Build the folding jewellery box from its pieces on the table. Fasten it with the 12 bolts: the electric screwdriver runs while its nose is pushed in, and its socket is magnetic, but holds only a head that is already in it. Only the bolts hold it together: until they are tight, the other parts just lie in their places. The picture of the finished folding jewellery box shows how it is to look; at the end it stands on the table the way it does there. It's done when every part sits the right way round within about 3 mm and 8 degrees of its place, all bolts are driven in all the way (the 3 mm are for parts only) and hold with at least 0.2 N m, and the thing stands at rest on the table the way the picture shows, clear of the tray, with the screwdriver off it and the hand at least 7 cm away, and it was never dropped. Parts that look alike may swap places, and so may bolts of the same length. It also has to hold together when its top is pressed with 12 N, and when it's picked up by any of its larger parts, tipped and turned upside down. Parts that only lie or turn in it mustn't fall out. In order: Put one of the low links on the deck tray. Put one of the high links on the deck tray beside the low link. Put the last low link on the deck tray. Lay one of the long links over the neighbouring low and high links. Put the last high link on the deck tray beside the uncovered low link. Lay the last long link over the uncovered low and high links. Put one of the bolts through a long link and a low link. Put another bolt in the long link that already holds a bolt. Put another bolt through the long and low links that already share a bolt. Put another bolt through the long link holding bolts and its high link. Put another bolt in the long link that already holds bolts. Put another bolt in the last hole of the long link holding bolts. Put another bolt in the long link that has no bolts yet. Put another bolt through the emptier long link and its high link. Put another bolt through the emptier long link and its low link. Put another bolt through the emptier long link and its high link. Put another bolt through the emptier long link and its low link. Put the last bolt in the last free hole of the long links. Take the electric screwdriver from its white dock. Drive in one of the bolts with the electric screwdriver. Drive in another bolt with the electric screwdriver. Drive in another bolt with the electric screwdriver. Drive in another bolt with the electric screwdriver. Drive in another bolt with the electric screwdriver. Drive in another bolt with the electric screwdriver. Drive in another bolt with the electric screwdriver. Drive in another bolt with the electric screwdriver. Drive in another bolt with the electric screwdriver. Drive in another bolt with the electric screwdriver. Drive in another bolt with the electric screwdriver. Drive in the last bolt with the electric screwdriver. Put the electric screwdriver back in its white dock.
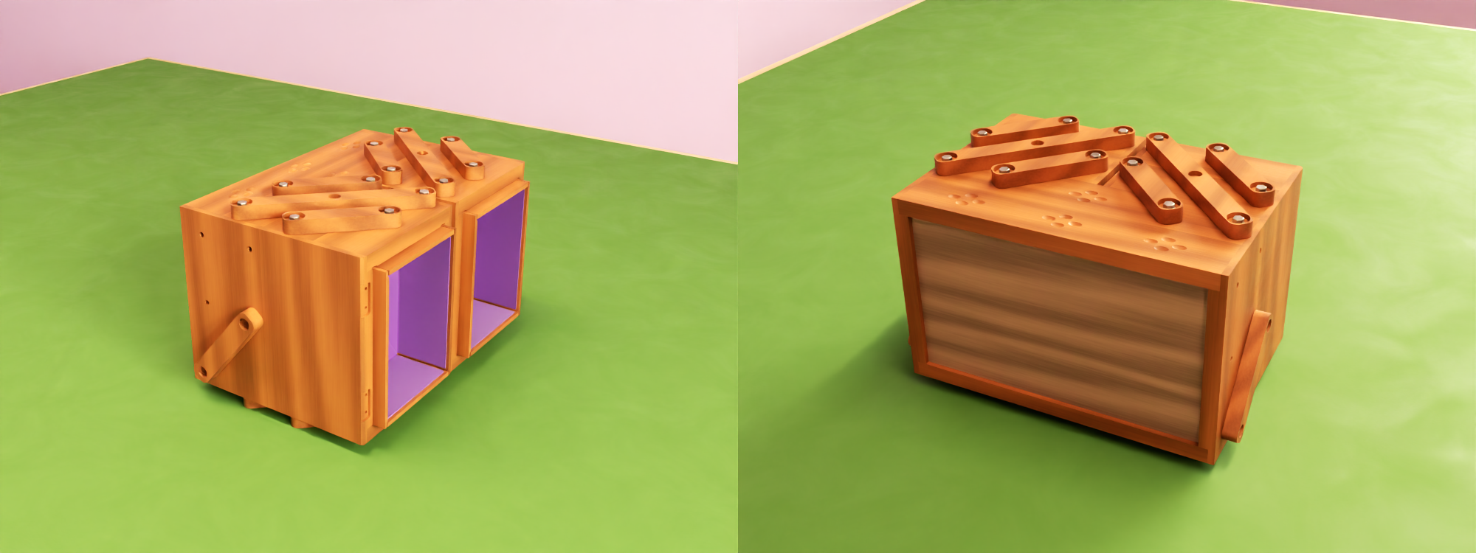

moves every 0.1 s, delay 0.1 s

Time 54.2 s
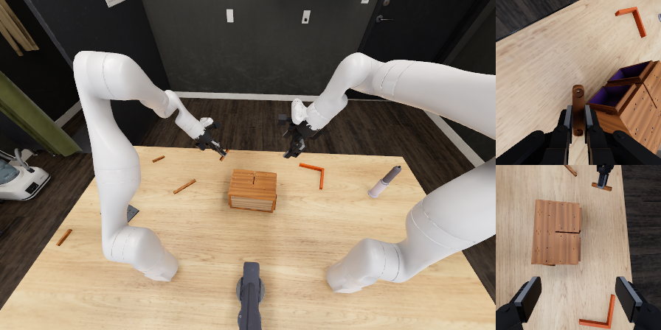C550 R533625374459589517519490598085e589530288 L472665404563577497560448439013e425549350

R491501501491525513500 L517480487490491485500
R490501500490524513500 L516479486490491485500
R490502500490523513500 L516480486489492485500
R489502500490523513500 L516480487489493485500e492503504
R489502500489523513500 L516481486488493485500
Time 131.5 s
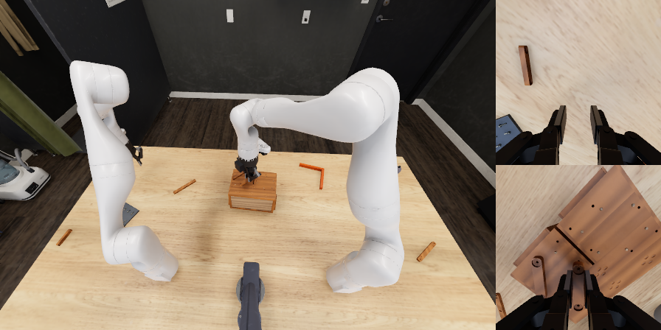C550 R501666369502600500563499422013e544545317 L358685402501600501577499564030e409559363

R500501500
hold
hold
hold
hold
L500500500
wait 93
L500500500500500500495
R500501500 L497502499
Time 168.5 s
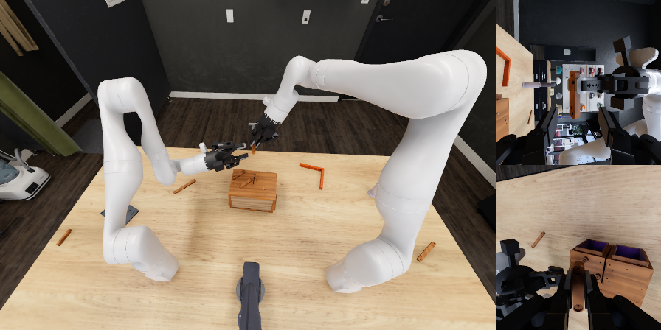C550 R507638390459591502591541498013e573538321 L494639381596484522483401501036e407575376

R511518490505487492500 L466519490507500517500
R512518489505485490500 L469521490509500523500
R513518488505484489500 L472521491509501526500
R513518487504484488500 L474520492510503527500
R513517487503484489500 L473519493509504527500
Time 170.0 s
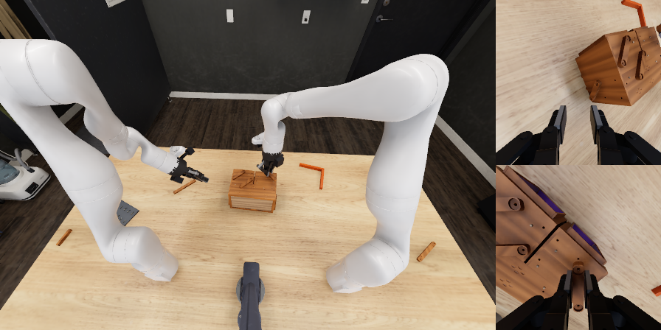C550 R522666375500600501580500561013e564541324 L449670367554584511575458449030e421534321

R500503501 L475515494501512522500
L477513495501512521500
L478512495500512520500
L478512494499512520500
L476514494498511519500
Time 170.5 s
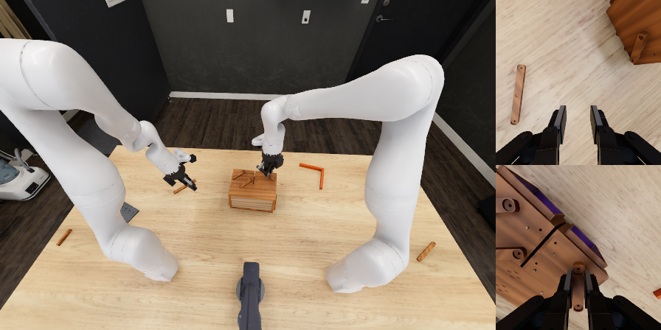C550 R523667376500600500580500560013e564542325 L436678364522598504572487432030e427534318

L473517493498510516500e521506513
L474516493498508512500
L481512494499504507500
L490507496499502503500
L496504497
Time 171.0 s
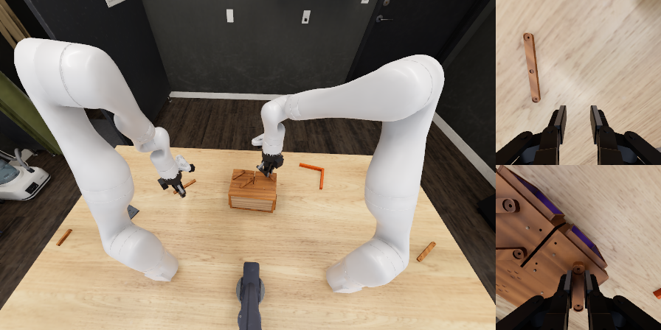C550 R523667376499600500580500560013e564542325 L424685360502600500564499423030e433536324

L499501500500500501500
hold
hold
hold
R500501500
hold
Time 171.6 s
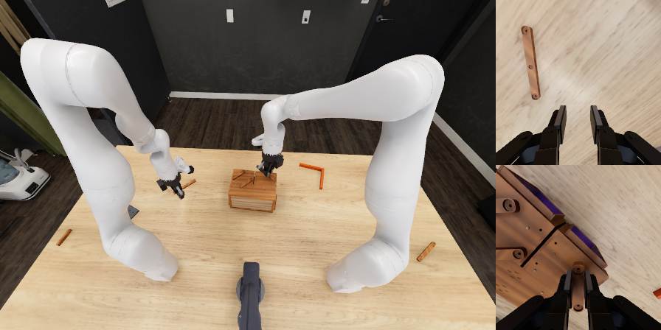C550 R522667376499600501580500560013e564542325 L424685360501600499564499423030e433536324

hold
hold
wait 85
R500502499500499500500 L497502503
R500505499 L494506507
R500507499 L486512516
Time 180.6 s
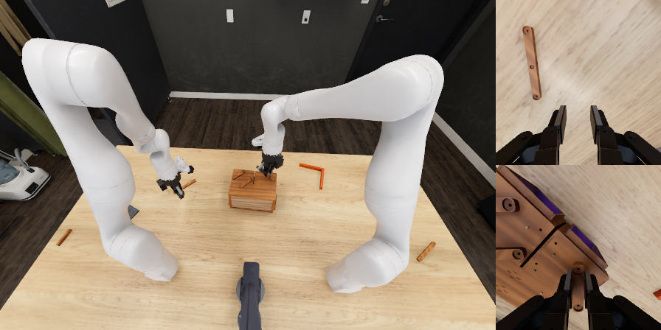C550 R522668375499600501579500561013e564542325 L422686362501600499564499423030e433537327

R500506500 L478517523
R500503500 L474522528
R499502500 L476525527
L483524520
L490520511
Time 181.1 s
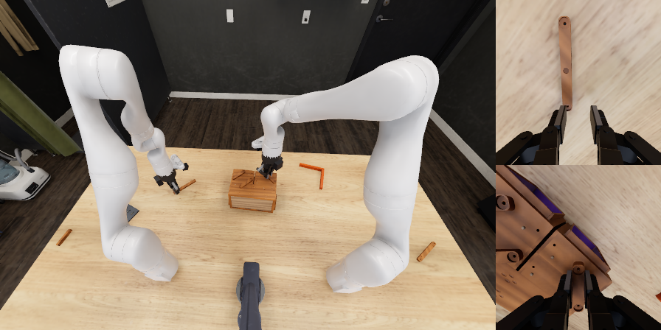C550 R522670375500600500579500561013e563542326 L411698374501600499564499423030e427546346

L496514504
R499501500 L498509502
L500504501
hold
hold
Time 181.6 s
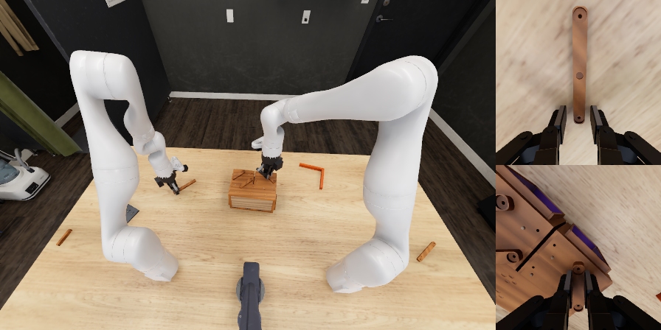C550 R522670375500600500579500561013e563542326 L410702375501600499564499423030e424549351

L500500500500500500470
hold
hold
hold
hold
hold
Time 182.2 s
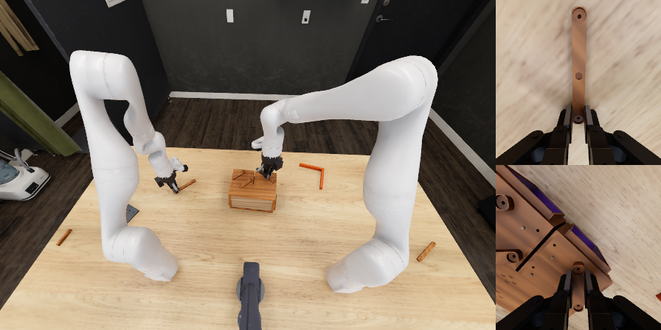C550 R522670375500600500579500561013e563542326 L410702375501600499564499423013e424549351

hold
hold
hold
hold
hold
hold
hold
R499501500500500500514
R499501500500500500506
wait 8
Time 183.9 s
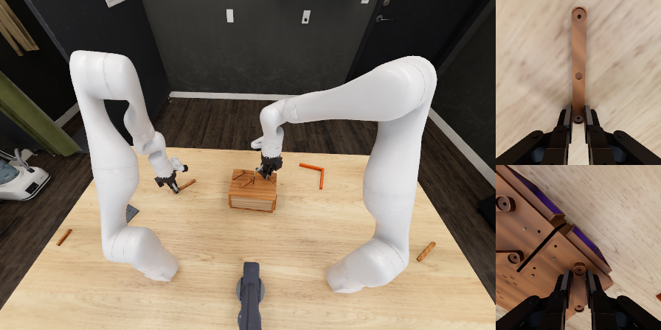C550 R522670375500600501579500561019e563543326 L410702375501600499564499423013e424549351

hold
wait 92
R501499500 L500499500
R501494500 L500496500
R500487501500501501540 L501492500
R498479505499507504540 L502487500
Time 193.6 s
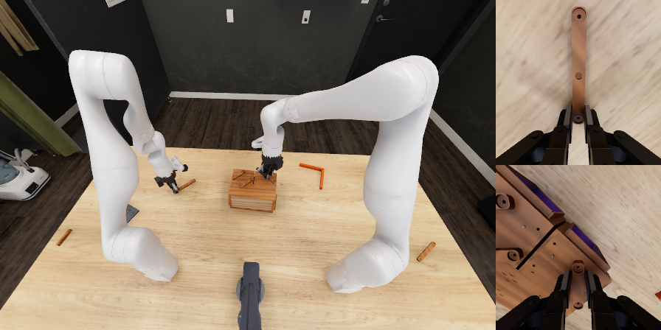C550 R522668375499600501579500561019e564542325 L410701375501600499564499423013e425548350

R499477508497514506540 L505482500
R499482510495520507540 L513477502500499498500
R498488508493524509537 L521474503500498496500
R498494506492526509500 L526475504499495493500
R499494506491526509500 L528477504498493490500
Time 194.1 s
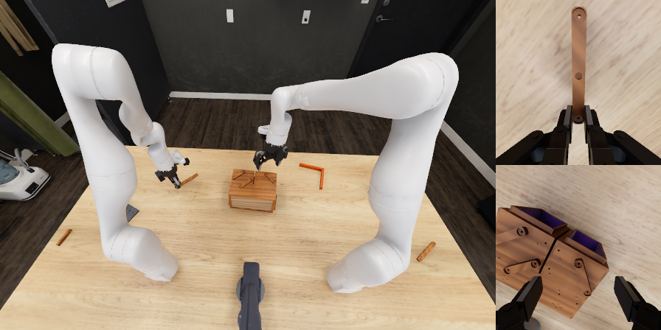C550 R521659379485599494595516527085e569541325 L418689376506600500567496426013e428541338

R497494506490525509500 L531477504498491487500e495493487
R498494508489526509500 L533477503498490486500
R497494507488525508500 L534478503497490485500
R499495506487524507500 L533478504496491485500
R498495506486524507500 L533477504496491485500
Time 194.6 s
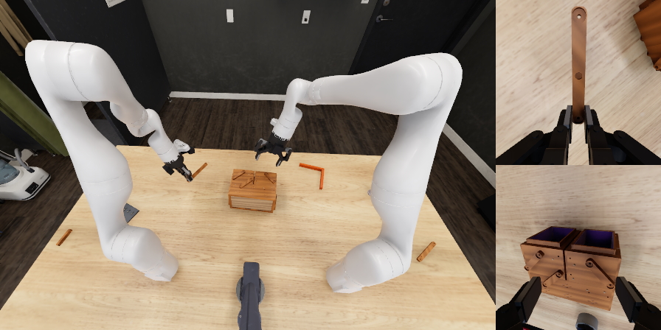C550 R520656383466593486593530478086e573542330 L435677378530595498575475439013e425539333

R498495507486524507500 L532477504496491486500
R498494507485523507500 L532478504495490486500
R498494507483523506500 L532479504494490485500
R499494507482522506500 L533480504494491485500
R497494506482521506500 L532480504494492485500
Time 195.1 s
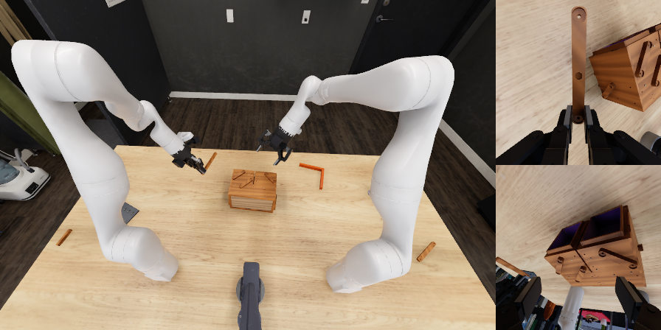C550 R519653386449583479570526433085e577546337 L453665380553585497575452455013e423538332

R498495507481521505500 L533479503494492486500
R498494508480520504500 L534478502493492486500
R499495508480519504500 L533477503492492486500
R498495507479518504500 L532476503492492485500
R499495507478518504500 L532476503492493485500
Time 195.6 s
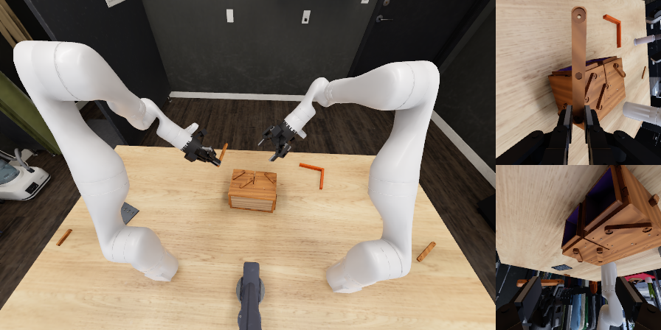C550 R518650390434570473538500408086e579552345 L470652381573569496565429473013e422539333

R499495507477517504500 L532477503492494486500
R498495507477516503500 L532478503491494486500e503505510
R498495507476515503500 L532477503491494486500
R498494508476515503500 L532478504492495487500
R500495509475514502500 L531480505493496489500
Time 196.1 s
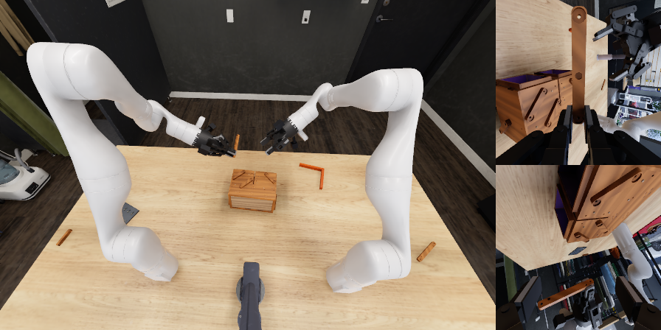C550 R517647394422554468511461409086e583559354 L487640383587549495548413492013e423541337

R498494507475512502500 L529484504495497493500
R497494506474512502500 L526488503498498496500
R498494507474511502500 L522494501
R498495508474510502500 L517500500500500499500
R498495507474508502500 L512502498
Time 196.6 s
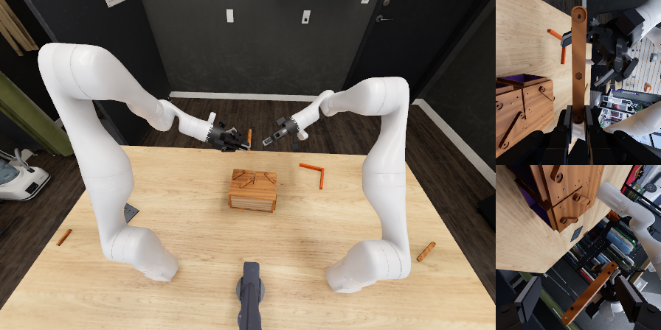C550 R516643398413535464495423437086e585568363 L500635385591542495542409497013e426541338

R497495506474507502500 L507503499
R498495506473506501500
R497494506473506501500
R496493507474505501500
R493493508477503501500 L500500500
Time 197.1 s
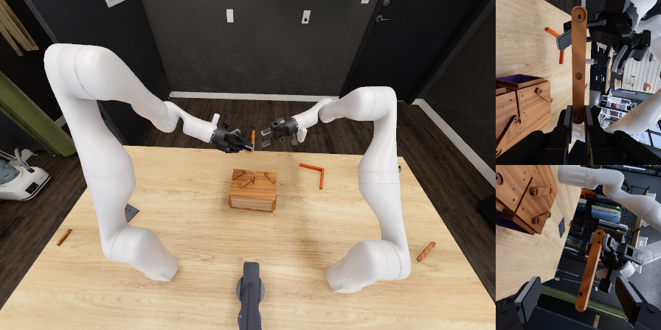C550 R514640401409516462491402481086e587578370 L502636384591542495542409497013e426542339

R488493507483502501500
R484494504489501501500
R483496500494501501500
R487500498
R493500498
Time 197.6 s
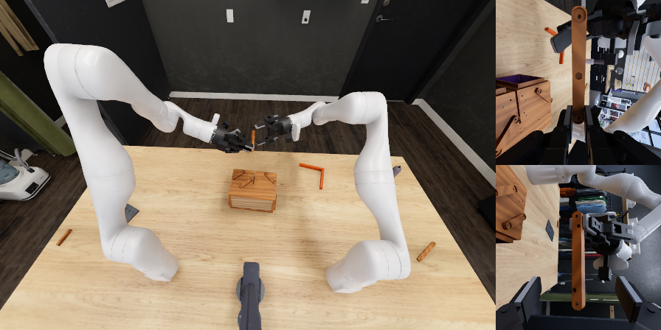C550 R508637403408508462491400501086e585582372 L502636384591542495542409497013e426542339

hold
hold
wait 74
R500500500500500500460 L499501499
R502500501500500500460 L496505495502500502500
R504499502500500500460 L494510491505502507500
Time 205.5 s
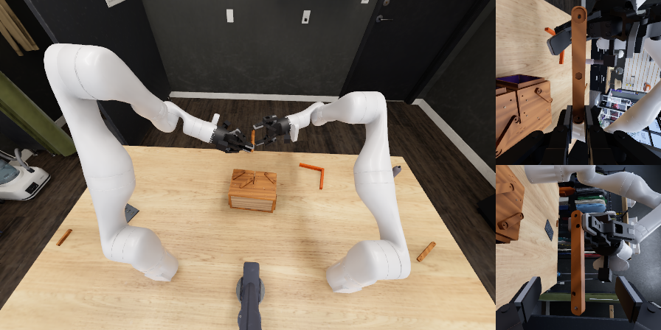C550 R507637402408508462492400500085e585582372 L502636384591542495542409497013e426541338

R508499504500500500460 L492514488510506514500
R513499504501500500474e502502501 L490517487514509520500
R518500504501500498500 L488516487515510523500
R521501503502500495500e514495497 L488515486514511524500
R525501501504500491500 L489513487513511523500
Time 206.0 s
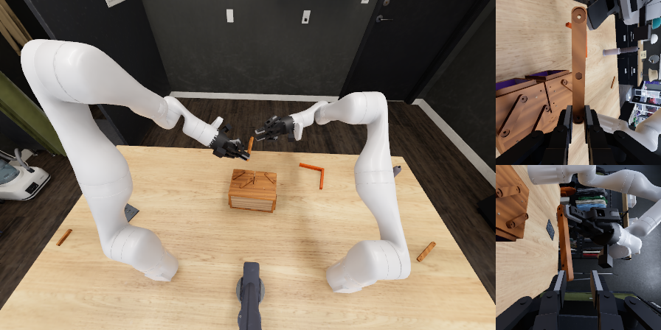C550 R513637404408510462490401499031e588582372 L497645377574567495564428473013e429535323

R528501499505500487500e511478486 L490512488511511521500
R528501496506500485500 L491511489509512520500
R528504495506499485500 L492511490508512520500
R528503495506499485500 L492512492507512519500
R527502496506500486500 L491512492507513519500
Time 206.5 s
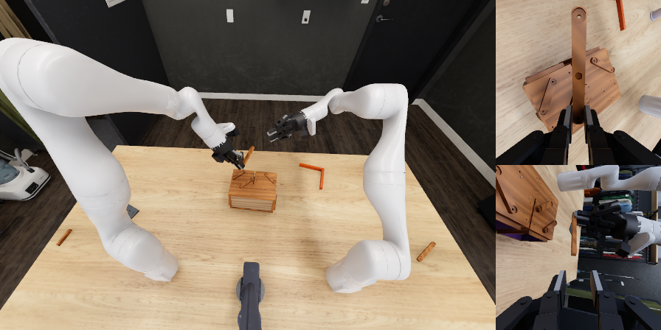C550 R528639403413534464467406490031e591570364 L492651371544590497575461447013e433533314

R522500495505500488500 L491512491506513520500
R517501495503499491500 L491514489505514521500
R511500497502499495500 L490516489504515522500
R507501499 L490518489502514520500
R504501499 L493519491502509513500
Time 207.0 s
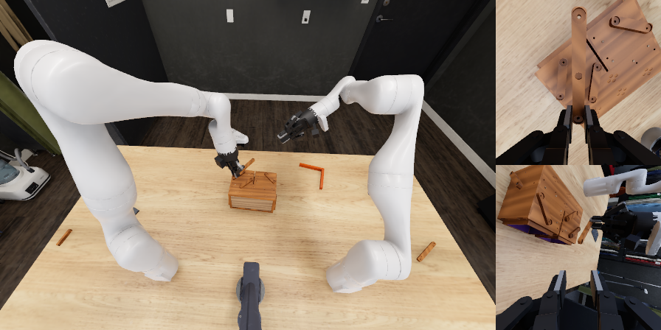C550 R537639401420550466453413484031e591564358 L486658366509600499567493426013e443535314

L496519493501504507500
L498515496
L500509498
hold
hold
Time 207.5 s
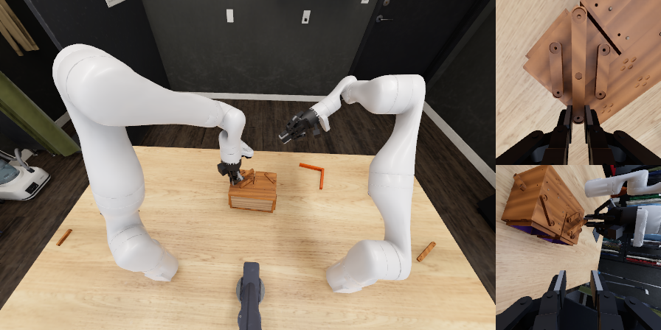C550 R538639401420550466453413484031e591564358 L485666364500600500563500422013e447536316

hold
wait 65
L500501500
L500503500
L500505500
L500507500
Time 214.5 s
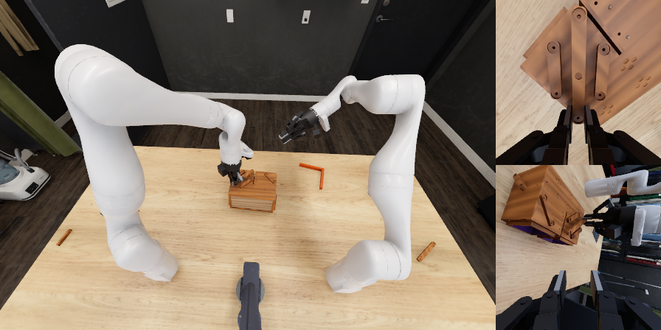C550 R538639401420550466453413484031e591564358 L485667364500600500563500422013e447536317

L500506500
L500504500
L500502500
hold
L500501500
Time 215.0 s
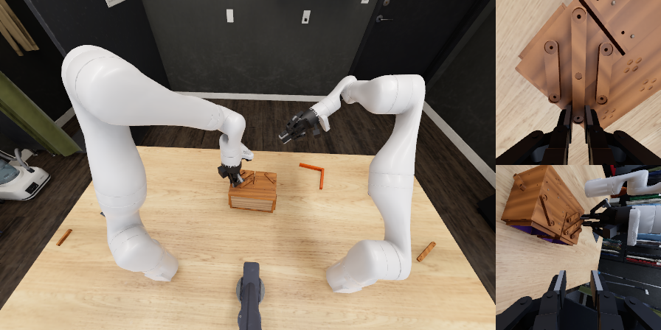C550 R538639401420550466453413484031e591564358 L485669364500600500563500422013e448537318

L500501500
hold
L499502500
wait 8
L499501500500500500515
L499501500500500500505
hold
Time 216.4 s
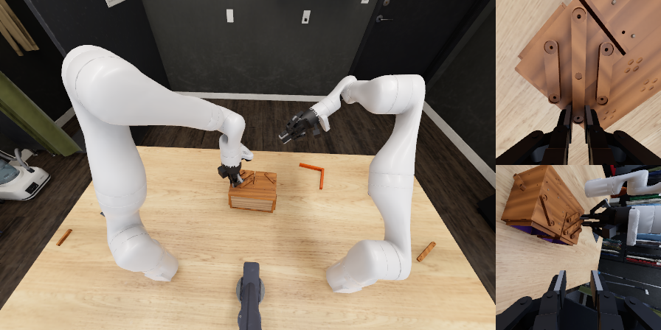C550 R538639401420550466453413484031e591564358 L485669364500600500563499422013e448537318

hold
L500500500
hold
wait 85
L500496500
L500490500500500500512
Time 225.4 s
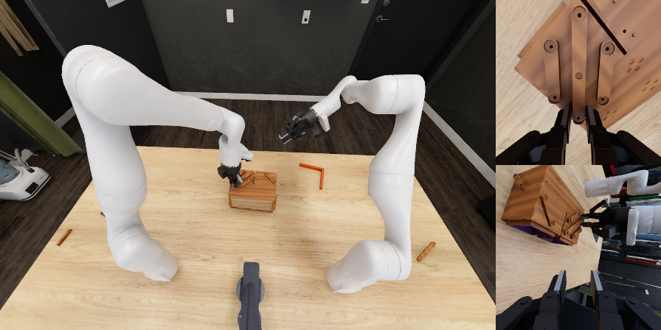C550 R538639401420550466453413484031e591564358 L484669363500600499563499422019e448537318

L492484503
L477482507
L463487512500499500500
L456495514499498500500e486496498
L452503517499496500500
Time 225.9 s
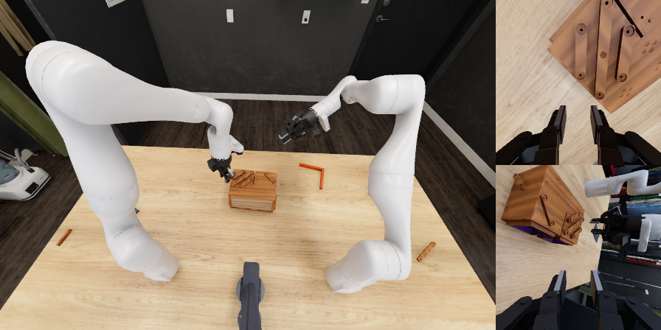C550 R538639401420550466453413484031e591564358 L471662368500600499564499423030e440534314

L451506519500495500500
L450506518500494500500
L448505516500494500500
L447505511500494500500
L446507504500494501500
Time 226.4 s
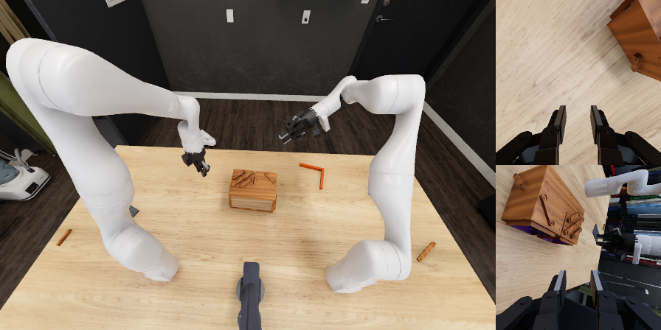C550 R538639401420550466453413484031e591564358 L444665376501600499571499430031e434534318

L446507500500493501500
L446506498501493500500
L446506494500494500500
L446506490500494500500
L446508488500493500500
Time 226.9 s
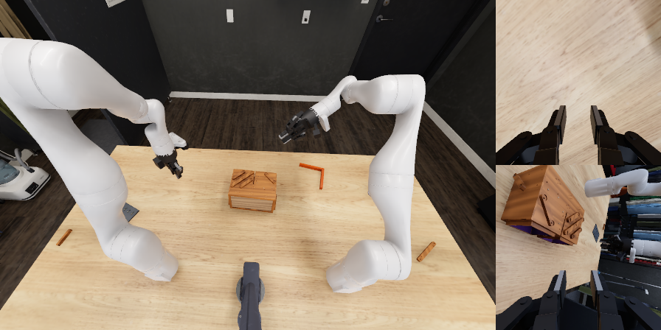C550 R538639401420550466453413484031e591564358 L415669374501600499579499438031e426534320

L447509487501493500500
L447510486500494501500
L447510483500494501500
L449510481500493500500e485503510
L451509479500493500500
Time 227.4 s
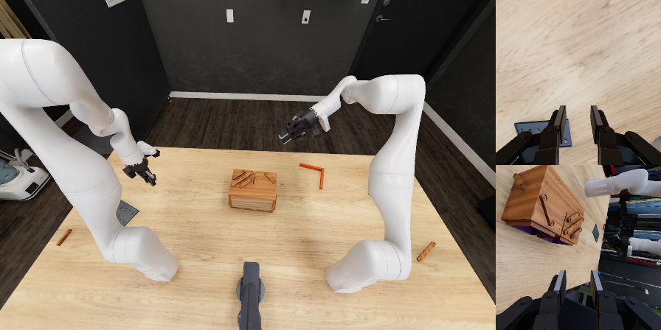C550 R538639401420550466453413484031e591564358 L388674366501600500586499449031e417535324

L453507477500494501500
L455506473500494501500
L457506471500494500500
L456506470500493500500
L456506469500493500500
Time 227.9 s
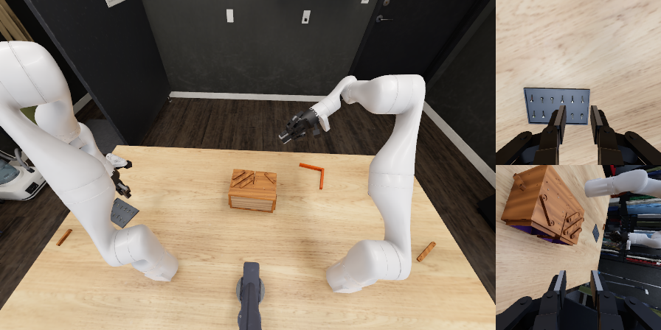C550 R538639401420550466453413484031e591564358 L364677352501600500591499459031e405537325

L458508467500493500500
L460508465500494501500
L461507463500494501500
L462506460500494500500
L464505456500494500500
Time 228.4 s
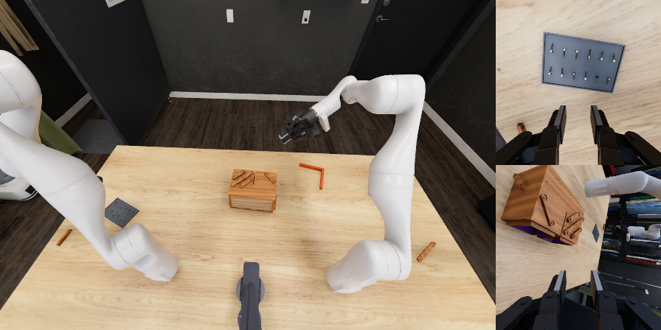C550 R538639401420550466453413484031e591564358 L342681333501600500595499470031e390540324

L466504456500494500500
L467504458500495500500e474508491
L470506461500497500500
L474507463500498501500
L481506470
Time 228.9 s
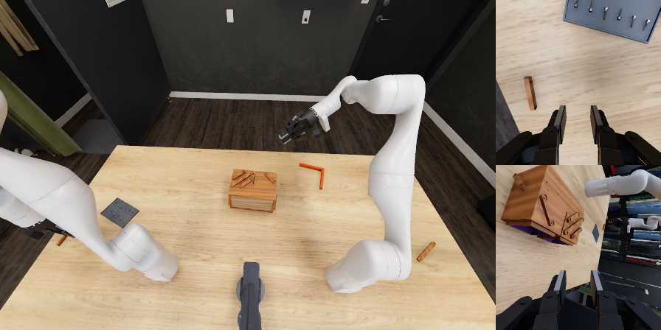C550 R538639401420550466453413484031e591564358 L326684311501600501597499477031e375544318

L488504479500499500500
L494502488
hold
hold
hold
